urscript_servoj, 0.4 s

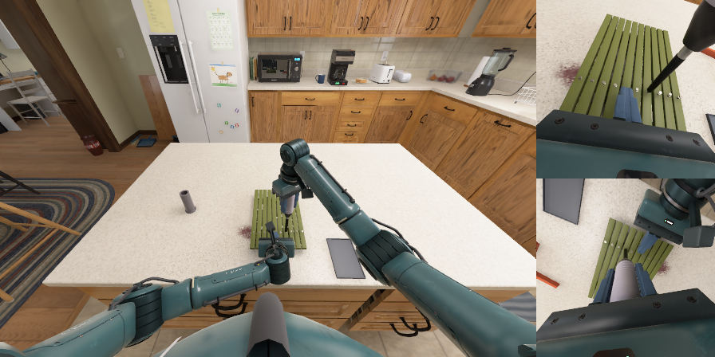R joints 50 3 -37 76 33 -115 4, 522 -68 186, 0 0 -100, -57 82 0, 34. L joints 33 8 -77 83 -22 -71 -96, 500 -25 50, 83 0 -56, 0 -100 0, 0. Torso joints 455. Base. Head 0 39. Camera 114 0 634, 78 0 -63, 0 -100 0
servoj([0.8762, 0.0605, -0.6493, 1.3285, 0.5784, -2.0006, 0.0697]) # right
rq_move(177) # right
servoj([0.5747, 0.1413, -1.3504, 1.4543, -0.3776, -1.2436, -1.6819]) # left
rq_move(255) # left
set_torso([0.455])
set_base([0.000, 0.000, 0.0000])
set_head([0.0013, 0.6786])

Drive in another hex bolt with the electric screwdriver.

servoj([0.8509, 0.0196, -0.5913, 1.3214, 0.4971, -2.0206, 0.3405]) # right
rq_move(254) # right
servoj([0.5725, 0.1408, -1.3508, 1.4449, -0.3667, -1.2399, -1.6843]) # left
set_head([-0.0012, 0.6786])
